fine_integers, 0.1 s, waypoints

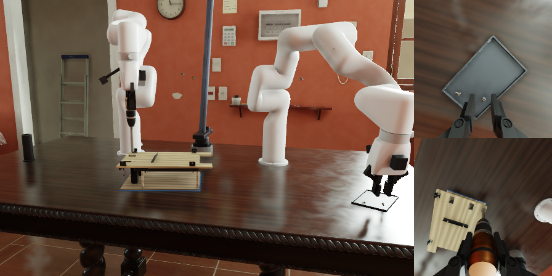R 353 -182 269, 1 0 -100, -84 -54 -1, 34. L 463 658 55, -16 -5 -99, -28 96 0, 26. Camera 1505 368 386, -96 -22 -19, -22 97 1
35271,-18217,26924,-27547,15001,-166,3396,46281,65778,5545,4186,-29408,367,2599

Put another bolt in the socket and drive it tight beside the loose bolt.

35230,-18268,26590,-27535,14986,-162,2378,46250,65765,5526,4139,-29402,419,2598
